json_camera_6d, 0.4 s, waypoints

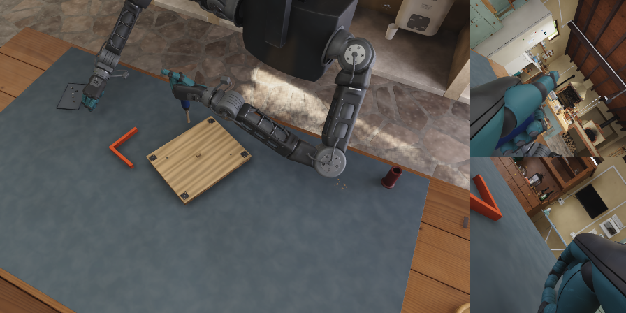R -582 -187 1463, -42 78 47, -6 49 -87, 0, tips 17 39 106, 19 52 107, 7 43 67, -10 42 60. L -193 -281 1168, -44 -78 44, 89 -36 27, 0, tips 65 -96 79, 22 -35 70, 5 -35 71, -11 -32 69. Base. Camera 1172, 0 -54 -84
{"right": {"position": [-0.582, -0.187, 1.463], "rotation": [0.907, 0.391, 0.155, -0.064, 0.492, -0.868], "gripper": 0.000, "thumb": [0.017, 0.039, 0.106], "index": [0.019, 0.052, 0.107], "middle": [0.007, 0.043, 0.067], "ring": [-0.010, 0.042, 0.060]}, "left": {"position": [-0.193, -0.281, 1.168], "rotation": [0.057, -0.510, -0.858, 0.894, -0.357, 0.271], "gripper": 0.000, "thumb": [0.065, -0.096, 0.079], "index": [0.022, -0.035, 0.070], "middle": [0.005, -0.035, 0.071], "ring": [-0.011, -0.032, 0.069]}, "base": [0.000, 0.000, 0.000]}

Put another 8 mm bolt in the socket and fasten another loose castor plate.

{"right": {"position": [-0.537, -0.165, 1.436], "rotation": [0.904, 0.258, 0.341, 0.220, 0.402, -0.889], "gripper": 0.000, "thumb": [0.017, 0.040, 0.105], "index": [0.019, 0.049, 0.106], "middle": [0.007, 0.043, 0.067], "ring": [-0.010, 0.041, 0.060]}, "left": {"position": [-0.193, -0.281, 1.167], "rotation": [0.054, -0.515, -0.856, 0.894, -0.356, 0.271], "gripper": 0.000, "thumb": [0.064, -0.096, 0.079], "index": [0.022, -0.036, 0.065], "middle": [0.005, -0.038, 0.065], "ring": [-0.011, -0.034, 0.065]}, "base": [0.000, 0.000, 0.000]}
